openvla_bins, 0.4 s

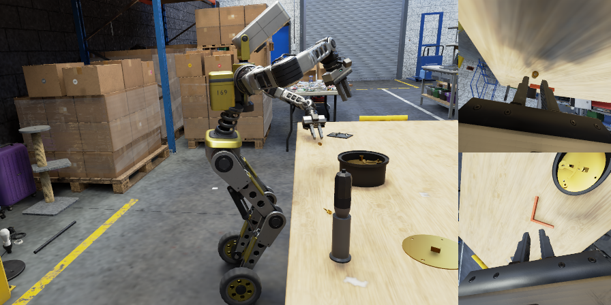R 457 -219 1328, 47 84 27, -74 55 -40, 19. L 442 -79 1700, 7 80 -59, 100 -7 3, 24. Base. Camera 467, -6 -96 -28

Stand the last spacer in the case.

128 128 128 128 128 128 44 130 144 116 128 128 128 56 128 128 128
